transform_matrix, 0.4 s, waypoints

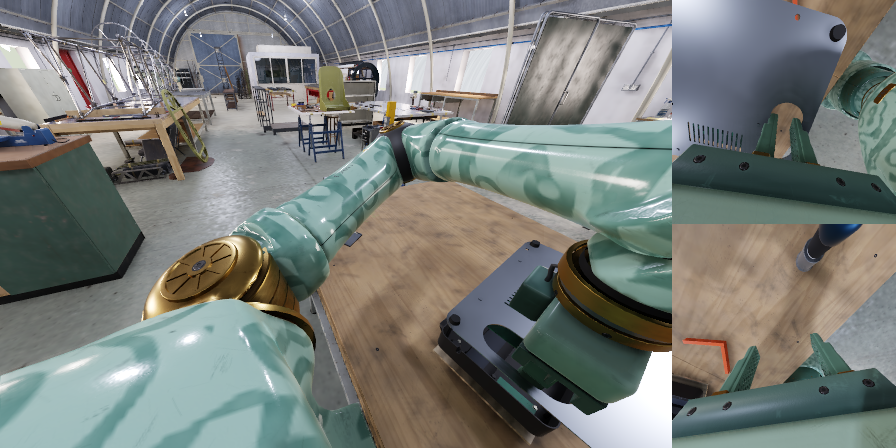R 424 -358 224, 0 0 -100, -64 -77 0, 72. L 364 113 304, 16 4 -99, -96 -25 -16, 18. Base. Head 69 33. Camera 131 83 556, 30 78 -55, 93 -36 0
right matrix: 0.765 -0.644 -0.002 0.424 -0.643 -0.765 0.003 -0.358 -0.003 -0.001 -1.000 0.224; gripper: 0.072
left matrix: 0.249 -0.956 0.156 0.364 -0.968 -0.246 0.042 0.113 -0.002 -0.161 -0.987 0.304; gripper: 0.018
base: 0.000 0.000 0.000
head: 1.206 0.583

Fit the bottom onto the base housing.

right matrix: 0.765 -0.643 -0.001 0.423 -0.643 -0.765 0.003 -0.358 -0.003 -0.002 -1.000 0.225
left matrix: 0.249 -0.953 0.172 0.364 -0.968 -0.245 0.046 0.113 -0.001 -0.178 -0.984 0.306; gripper: 0.040
base: 0.000 0.005 0.015
